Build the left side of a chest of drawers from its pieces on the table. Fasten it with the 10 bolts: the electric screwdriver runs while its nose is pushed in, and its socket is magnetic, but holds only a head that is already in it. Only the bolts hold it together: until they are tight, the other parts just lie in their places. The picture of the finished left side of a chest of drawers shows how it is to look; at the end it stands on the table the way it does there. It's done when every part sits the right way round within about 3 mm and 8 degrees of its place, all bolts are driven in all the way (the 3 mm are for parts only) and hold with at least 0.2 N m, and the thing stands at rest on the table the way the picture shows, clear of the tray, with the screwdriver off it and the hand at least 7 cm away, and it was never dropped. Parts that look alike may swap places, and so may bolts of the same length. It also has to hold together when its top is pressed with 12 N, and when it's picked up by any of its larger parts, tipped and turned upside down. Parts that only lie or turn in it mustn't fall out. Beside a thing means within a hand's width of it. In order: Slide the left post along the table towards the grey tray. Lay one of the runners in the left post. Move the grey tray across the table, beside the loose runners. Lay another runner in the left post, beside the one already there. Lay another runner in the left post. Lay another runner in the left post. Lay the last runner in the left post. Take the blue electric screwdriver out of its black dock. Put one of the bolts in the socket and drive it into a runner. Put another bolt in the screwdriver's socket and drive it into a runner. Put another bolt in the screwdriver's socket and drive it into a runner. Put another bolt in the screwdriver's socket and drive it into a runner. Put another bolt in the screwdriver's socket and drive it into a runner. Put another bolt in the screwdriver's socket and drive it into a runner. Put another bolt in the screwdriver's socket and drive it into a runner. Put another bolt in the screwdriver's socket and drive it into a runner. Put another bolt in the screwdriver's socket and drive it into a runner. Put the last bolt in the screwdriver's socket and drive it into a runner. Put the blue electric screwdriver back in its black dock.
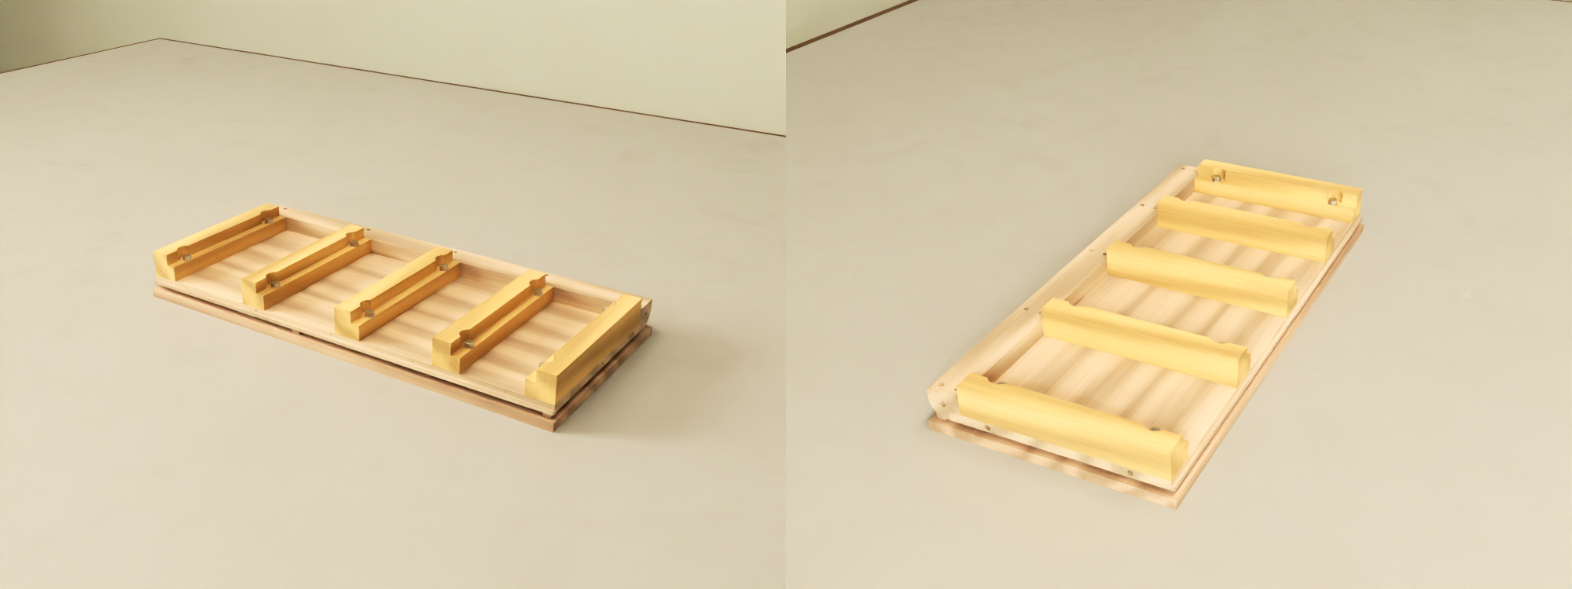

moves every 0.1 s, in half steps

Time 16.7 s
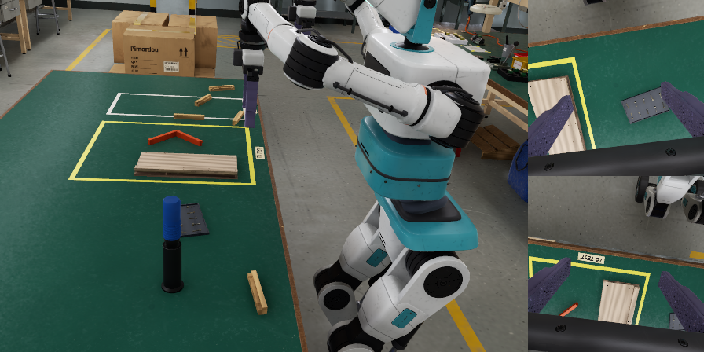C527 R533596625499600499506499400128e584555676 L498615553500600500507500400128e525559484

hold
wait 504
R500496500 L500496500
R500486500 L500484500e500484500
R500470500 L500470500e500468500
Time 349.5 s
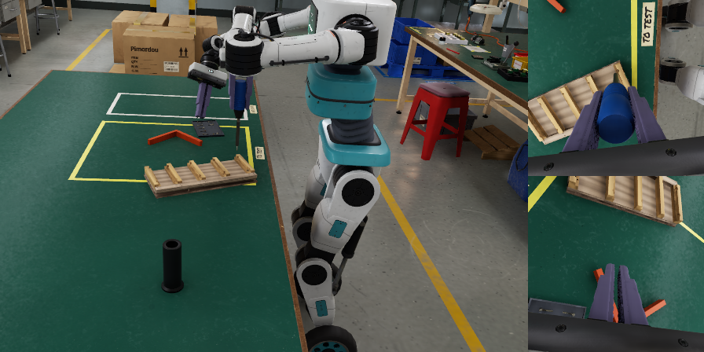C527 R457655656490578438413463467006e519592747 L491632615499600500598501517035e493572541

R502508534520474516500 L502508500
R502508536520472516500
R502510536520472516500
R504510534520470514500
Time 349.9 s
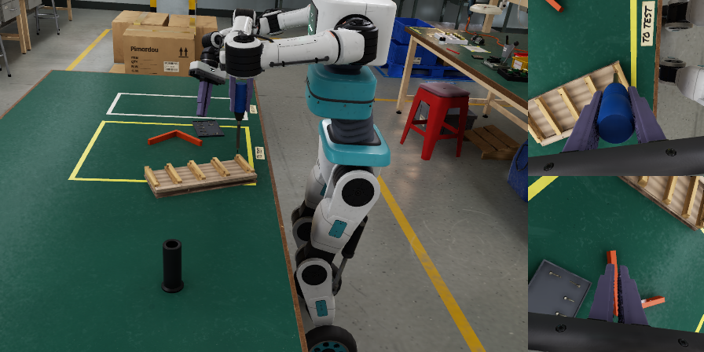C527 R457657664491586449428459444006e518589748 L491634615500600500598500518035e494573541

R504510534518470512500
R502510536518470512500
R502510536520470512500
R502508534520470510500
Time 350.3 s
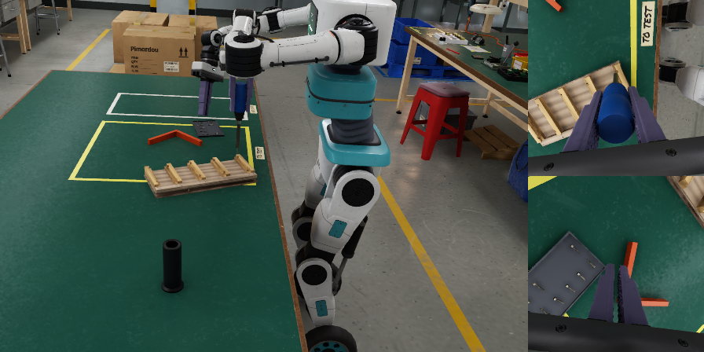C527 R458659672493591460447463424006e518587748 L491634616500600500598500518035e494573541

R502510534518470508500
R500510536518468508500
R500508536518468508500
R502508536518468506500
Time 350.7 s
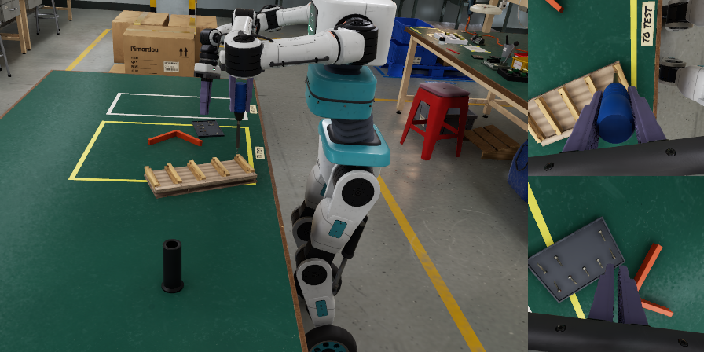C527 R458661679496596472470472409006e517586748 L491634615500600500598500518035e494573541

R502510536518468504500
R502508534516468504500
R504508534516466504500
R504508536518466502500
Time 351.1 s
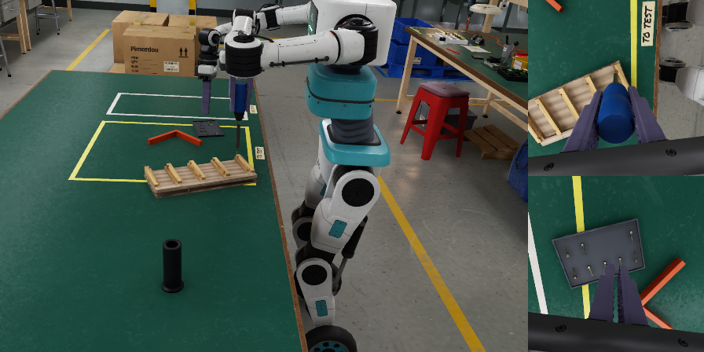C527 R459663687498599483495483402006e516585748 L491634615500600500598500518035e494573541

R504508536518466502500
R502512536518468502500
R500518534516472500500
R502524526512476500500
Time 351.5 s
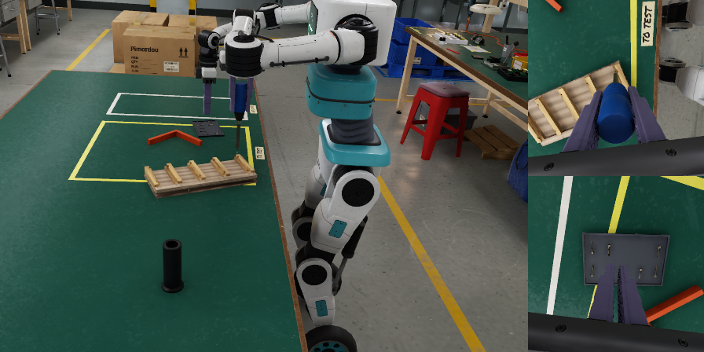C527 R459666694500600496520496402006e514584747 L491634615500600500598500518035e494573541

R500524516506486500500
R500518506e496500498
R500510500
hold
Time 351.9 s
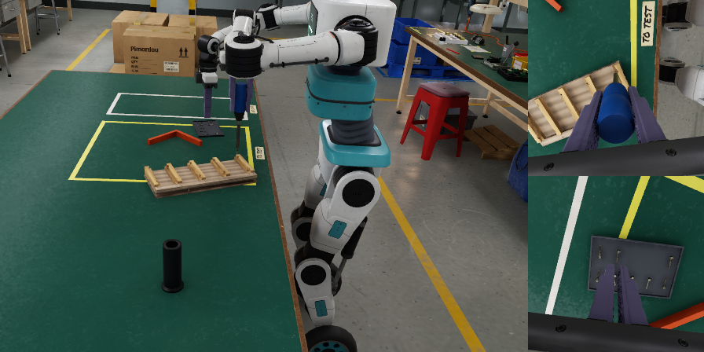C527 R460670696500600499526499403006e514584746 L491634615500600500598500518035e493573541

R500500500
hold
hold
hold
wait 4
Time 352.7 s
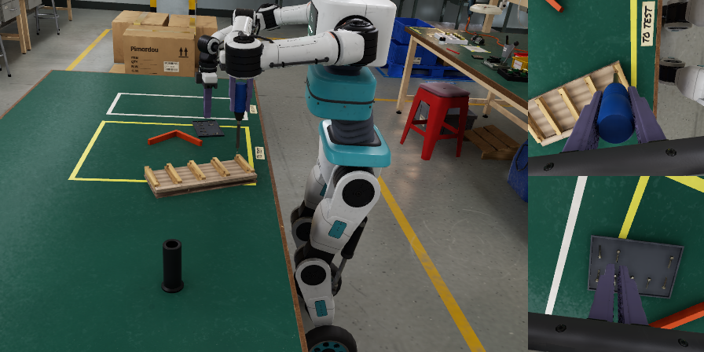C527 R460670696500600499525499403006e514584746 L491634615500600500598500518035e493573541

hold
hold
hold
hold
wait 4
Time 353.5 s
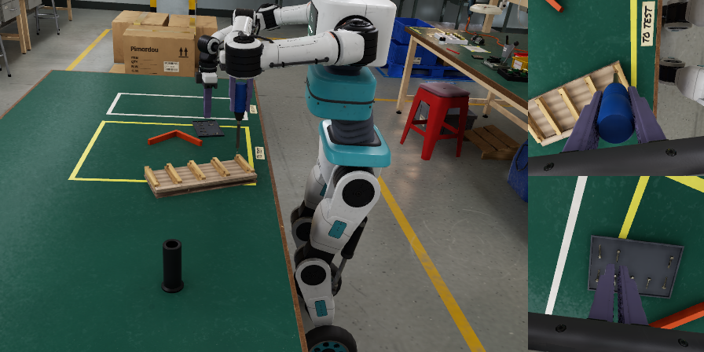C527 R460670696500600499525499403006e514584746 L491634615500600500598500518035e493573541

hold
hold
hold
hold
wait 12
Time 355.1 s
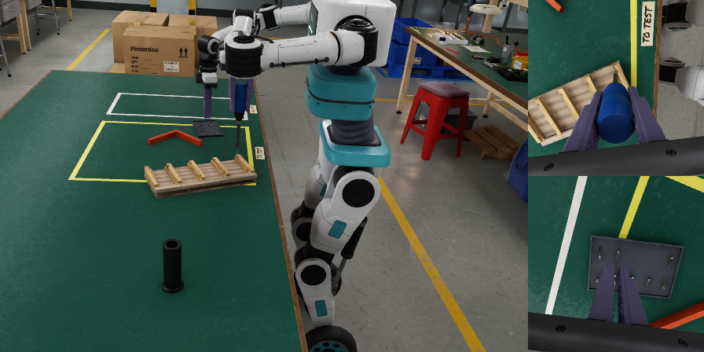C527 R460670696500600499525499403006e514584746 L491634615500600500598500518035e493573541

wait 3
L500502500
L500510500
L500514500
L500516500
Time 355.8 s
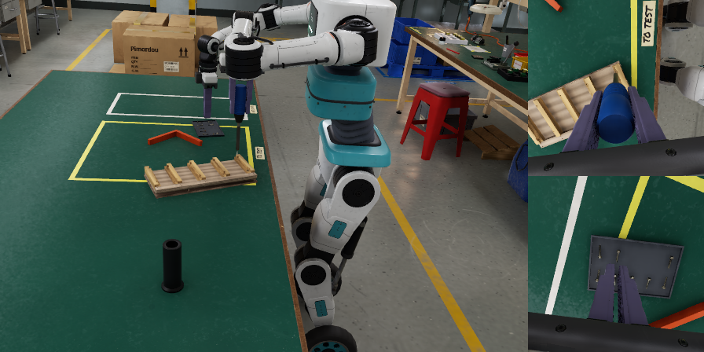C527 R460670696500600499526499403006e514584746 L491636616500600500598500518035e494574541

L500514500
L500510500
L500506500
hold
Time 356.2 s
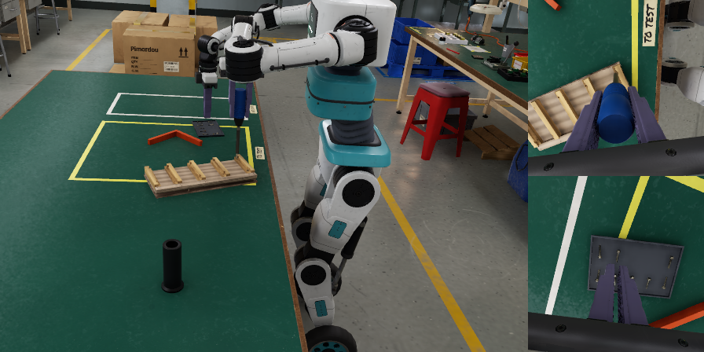C527 R460670696500600499525499403006e514584746 L491639615500600500598500518035e494576540

L502502500
L502502502
L500504502
L500506502
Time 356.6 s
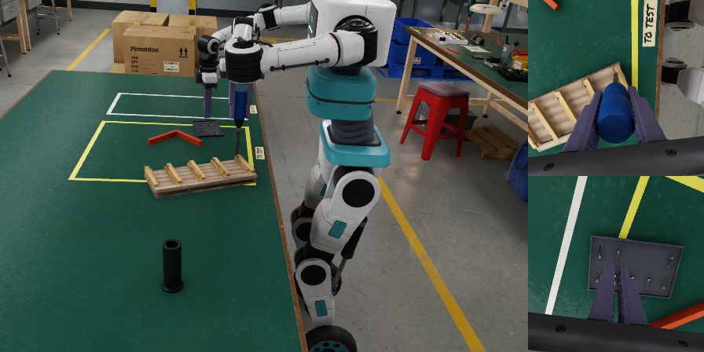C527 R460670696500600499525499403006e514584746 L491640616500600500598500518035e494576541

L500506502
L500504500
L500504500
hold
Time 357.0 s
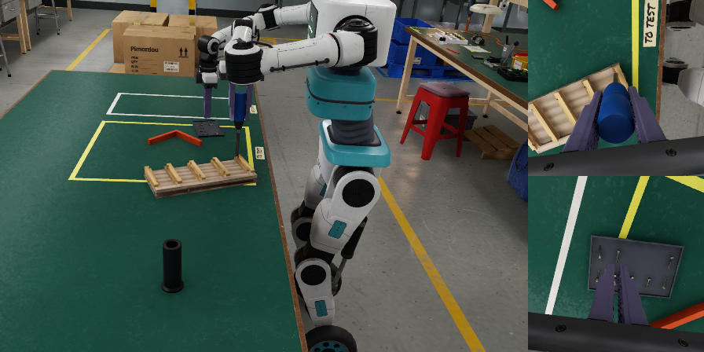C527 R460670696500600499525499403006e514584746 L491641616500600500598500518035e494577541

hold
hold
hold
hold
hold
hold
hold
hold
hold
hold
hold
hold
hold
hold
hold
hold
hold
L500498500
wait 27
R502504500 L500502500
R504512500 L500506500
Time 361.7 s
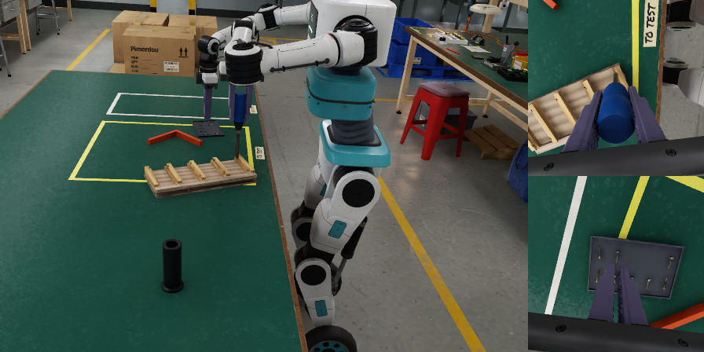C527 R460671696500600499526499403006e514584746 L491642616500600500598500517035e494577541

R508524502 L500508500
R508530502 L500510500
R506526502 L500512500
R502518502 L500510500
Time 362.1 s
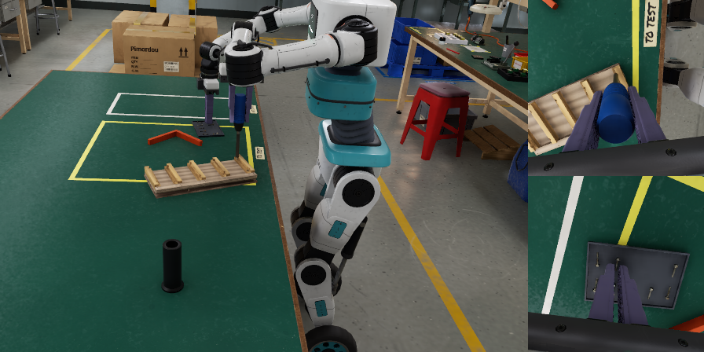C527 R461676697500600499525499403006e514587746 L491643616500600500598500518035e494578541

R502516502
R502514500 L500508500
R500510498
hold
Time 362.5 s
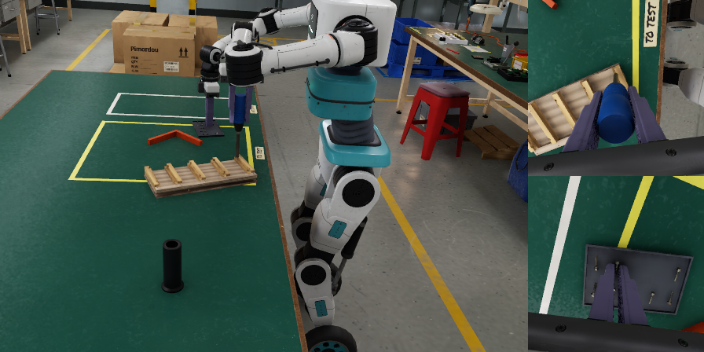C527 R462679697500600499526499403006e514588746 L491643616500600500598500518035e494578541

R500502498
R500502498500500502494 L500508500
hold
R500502500500500500500
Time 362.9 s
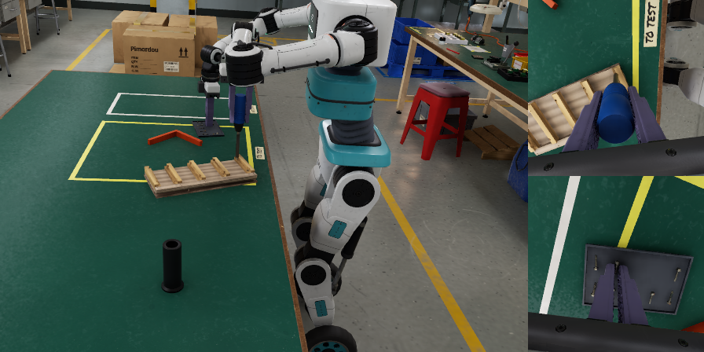C527 R461679697499600499526499403006e515588746 L491643616500600500598500518035e494578541

hold
hold
hold
hold
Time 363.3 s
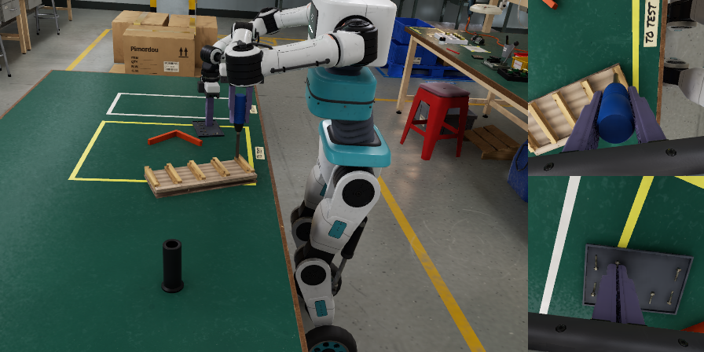C527 R461679697499600499526499403002e514588746 L491643616500600500598500518035e494578541

hold
hold
L500508500
hold
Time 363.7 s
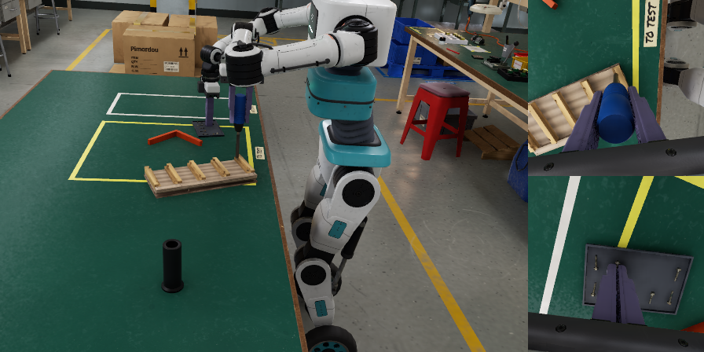C527 R461679697499600499526499403002e514588746 L491643616500600500598500518035e494578541

L500508500
hold
L500508500
hold
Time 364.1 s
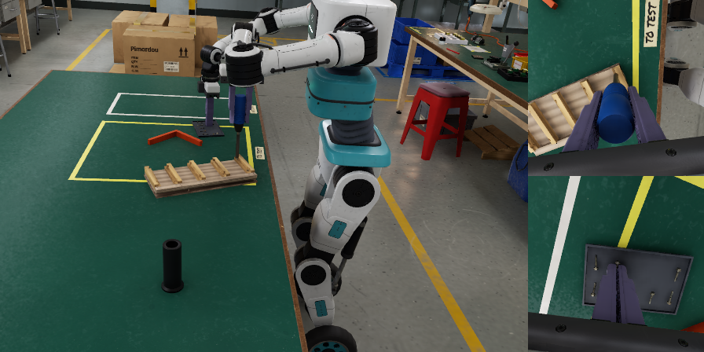C527 R461679697499600499526499403002e514588746 L491643616500600500598500518035e494578541

L500508500
hold
L500508500
hold
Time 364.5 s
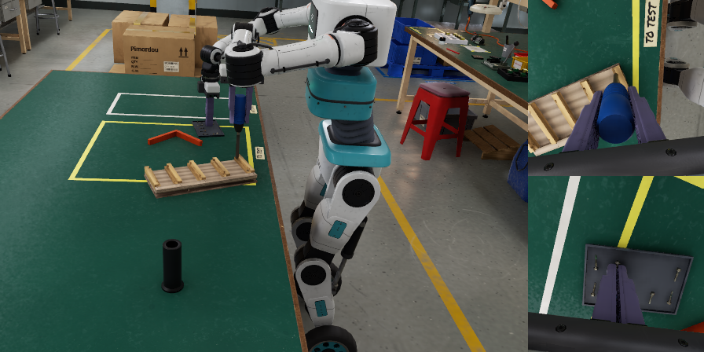C527 R462679697499600499526499403002e514588746 L491643616500600500598500518035e494578541

hold
hold
hold
L500508500
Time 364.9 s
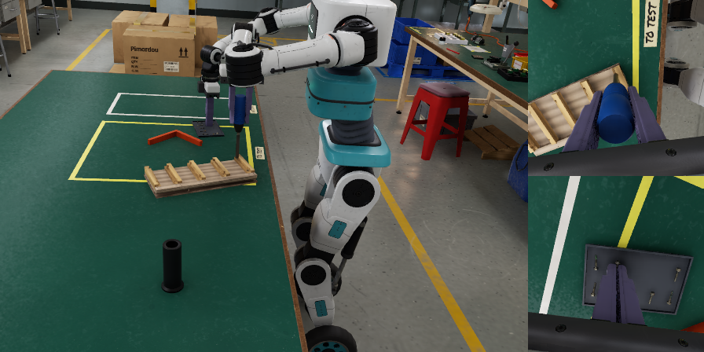C527 R462679697499600499526499403002e514588746 L491643616500600500598500518035e494578541

hold
hold
hold
hold
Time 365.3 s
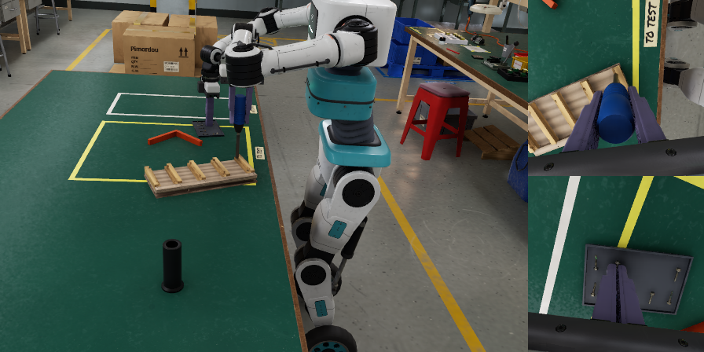C527 R462679697499600499526499403002e514588746 L491644616500600500598500518035e494578541

L500508500
hold
hold
hold
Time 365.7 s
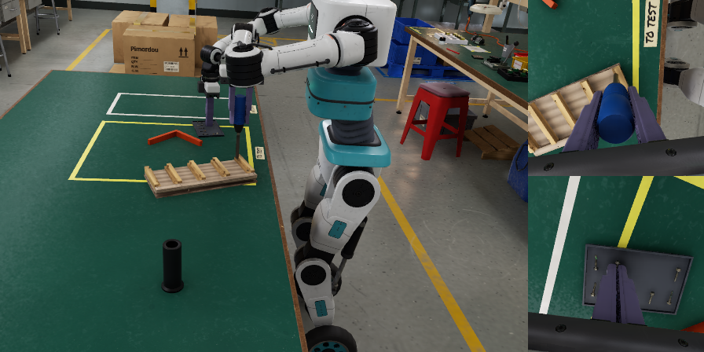C527 R462679697499600499526499403002e514588746 L491644616500600500598500518035e494578541

hold
hold
hold
L500508500
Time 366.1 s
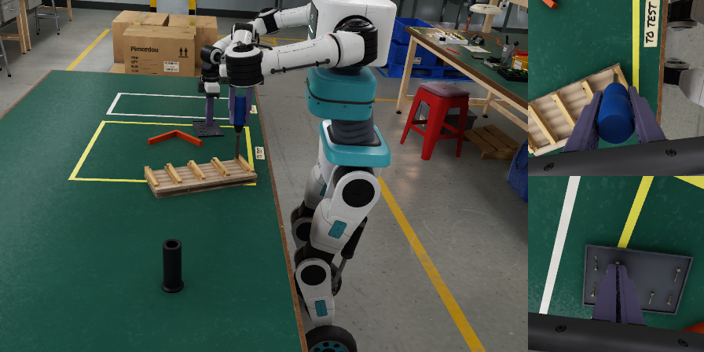C527 R462679697499600499526499403002e514588746 L491644616500600500598500518035e494578541

hold
L500508500
hold
L500508500
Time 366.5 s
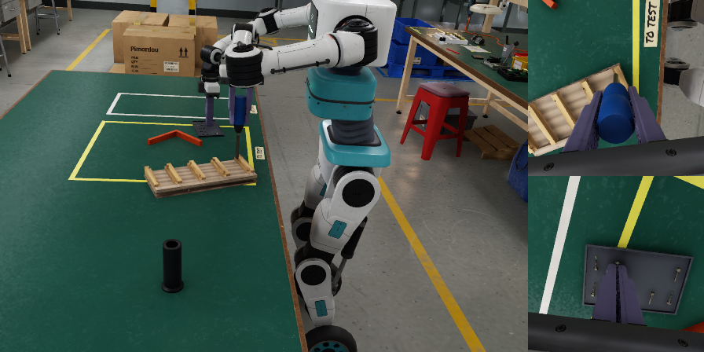C527 R462679697499600499526499403002e514588746 L491644616500600500598500518035e494578541

hold
L500508500
hold
L500508500
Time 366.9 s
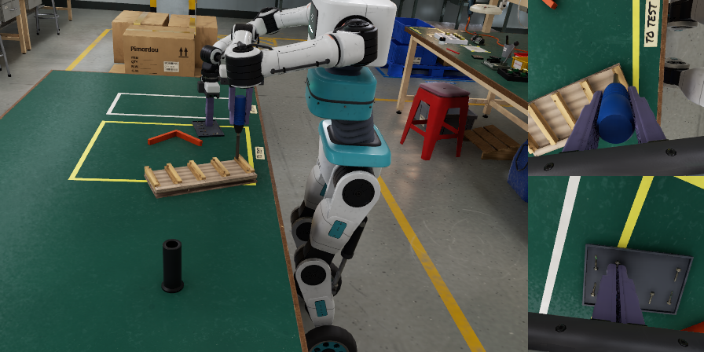C527 R462679697499600499526499403002e514588746 L491644616500600500598500518035e494578541

hold
L500508500
hold
hold
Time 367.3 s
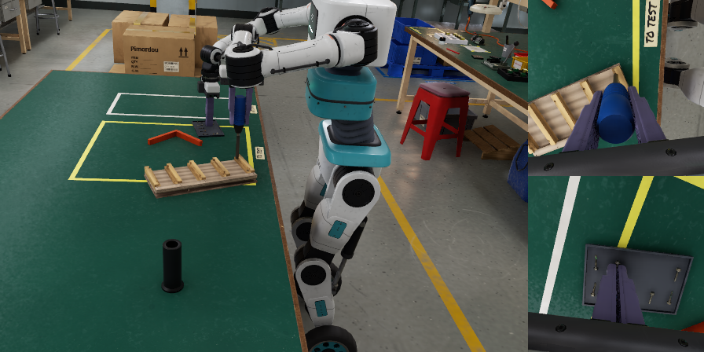C527 R462679697499600499526499403002e514588746 L491644616500600500598500518035e494578541

hold
L500508502
hold
hold
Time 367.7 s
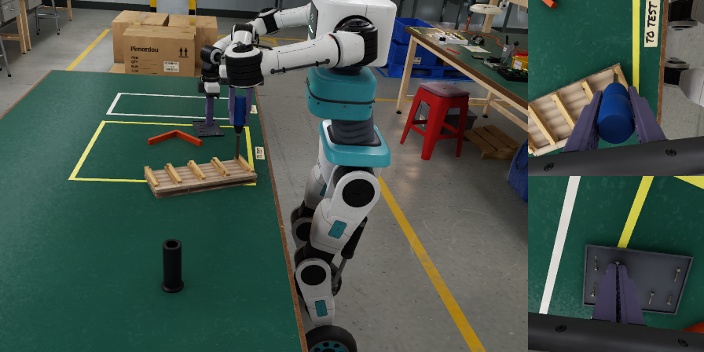C527 R462679697499600499526499403002e514588746 L491644616500600500598500518035e494579541

hold
hold
hold
L500508500
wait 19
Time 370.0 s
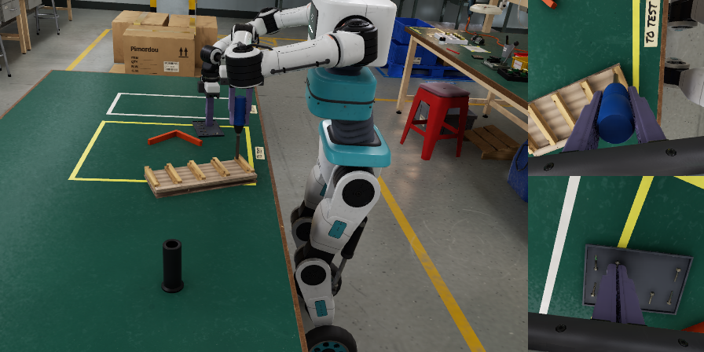C527 R462679697499600499526499403002e514588746 L491644616500600500598500518035e494579541

hold
hold
R500496500 L500504500
R498488500 L502498500
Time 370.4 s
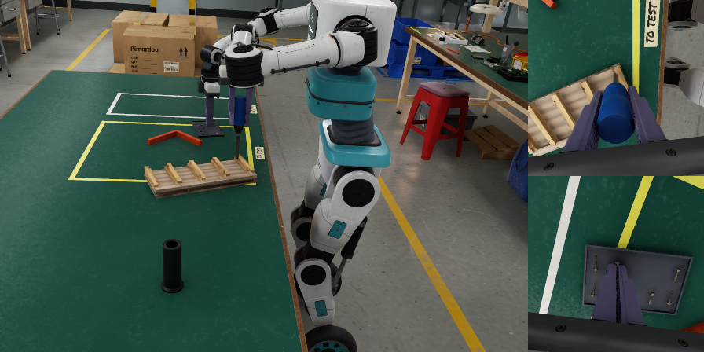C527 R462679697499600499526499403002e515588746 L491644616500600500598500518035e494579541

R496472496498504500500 L500496496504500500500
R498458488496510498500 L498500492508500498500
R498458480492518498500 L496504482516500496500
R498470470486526498500 L494506472524500494500
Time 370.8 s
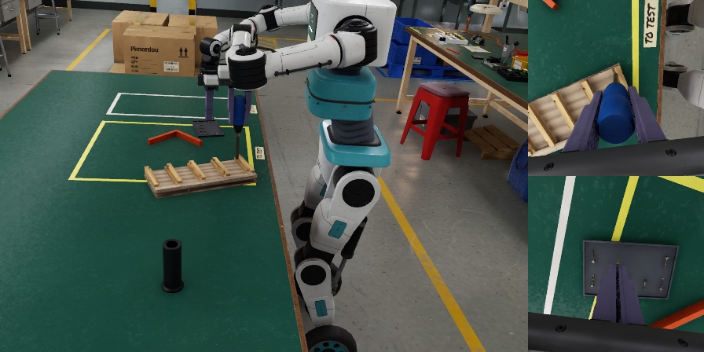C527 R461671694500600496518496402002e515585747 L491644614501600507598498518035e497579534

R498482464484532498500 L492508466530500492500
R496488462484532500500 L492510464532500492500
R496490462484532498500 L492512466530500494500e568508426
R496490462482534498500 L494512470528500496500
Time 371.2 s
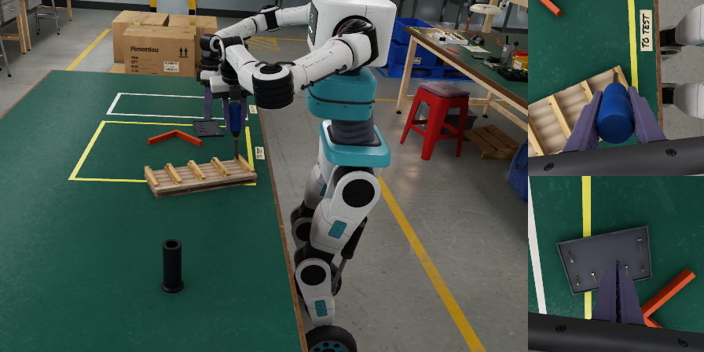C527 R460667686498599484493484402002e516586747 L489645606507595531598487516035e512582515

R496490460482534496500 L494508478520500496500
R496490462482532496500 L496502490510500498500
R496492464482532494500 L496492496504500500500
R496490464482532494500 L498482496
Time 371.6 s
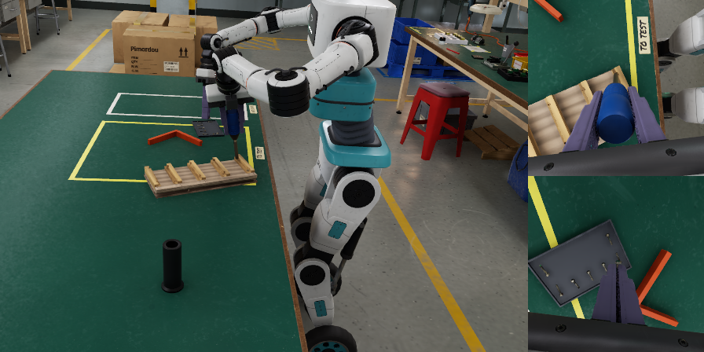C527 R459665678496596471468472410002e517588748 L488646603510591541598483514035e519583510

R498490462482530492500e502500498 L498476494
R498490460482530492500 L500478494
R496492462482530492500 L490474494500504502500
R496494462482530490500 L476462498502510504500
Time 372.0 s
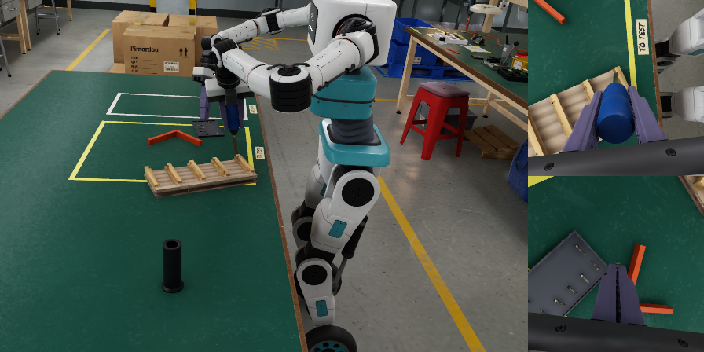C527 R459663670494591460446463424002e517589747 L487641602509591541598484513035e519580509

R496490462482530488500 L460450506504518508500
R496488462482530488500 L450446512504524512500
R496488462482530488500 L440444518504528516500
R498488462480528486500 L436446520504530516500
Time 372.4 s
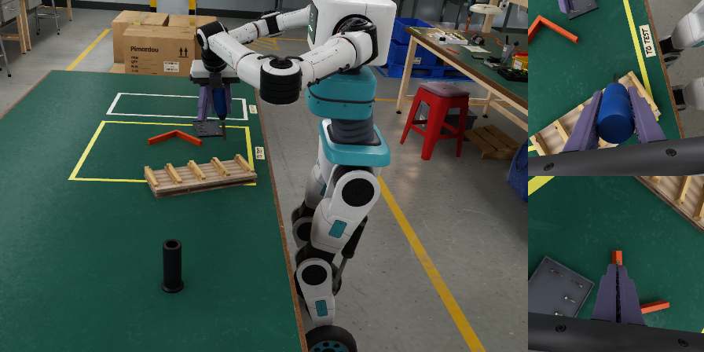C527 R458661662491586450427460445002e517591746 L476629604509590542600492495035e513577514

R498488462480528484500 L434446518506530516500
R498488462480528484500 L432446516506528516500
R498488462482526484500 L432446518506528516500
R498490462482526484500 L432448520504528516500
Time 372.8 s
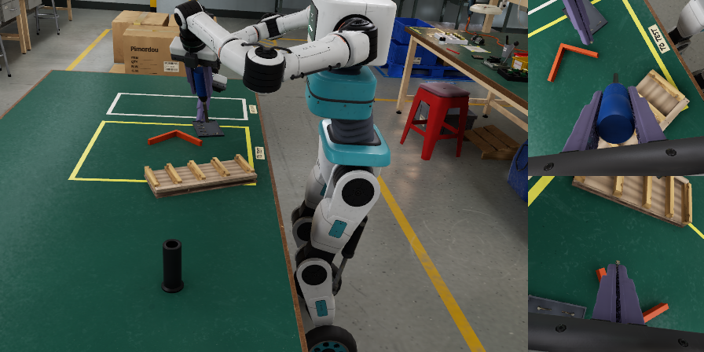C527 R457658653490579439413464467002e518594745 L462617608509589544596504472035e504574523

R496490462480526482500 L440460520504524514500
R496490464480524482500 L456482520504520512500
R496490464480524480500 L474500516502512508500
R494488462480524480500 L490508510
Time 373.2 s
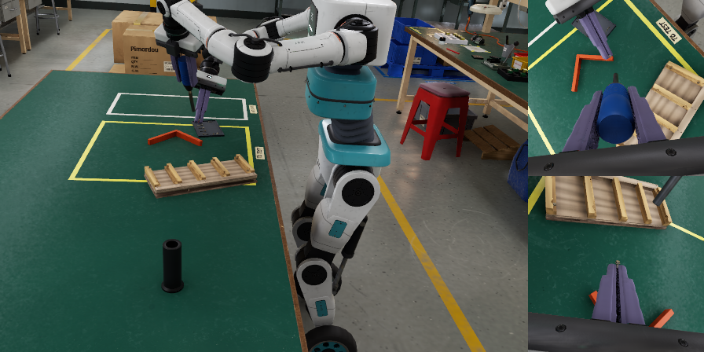C527 R456656645488570430404474490002e518597744 L452613613508589545590513458035e498572531

R496488464480522480500
R498488464480522478500 L502502500
R498488464480522480500
R498488468482520482500 L500500500
